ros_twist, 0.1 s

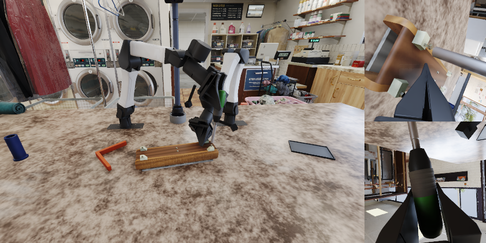R 378 145 975, 57 66 -50, -80 59 -13, 33. L 369 89 821, 65 -53 -54, 34 -43 84, 0. Camera 922 -11 1167, -91 4 -41, 5 100 -1

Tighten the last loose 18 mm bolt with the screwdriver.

right_twist: {linear: {x: 0.003, y: 0.004, z: -0.023}, angular: {x: -0.04, y: 0.02, z: 0.00}}
right_gripper: {position: 0.023}
left_twist: {linear: {x: 0.000, y: 0.000, z: 0.000}, angular: {x: 0.00, y: 0.00, z: 0.00}}
left_gripper: {position: 0.000}
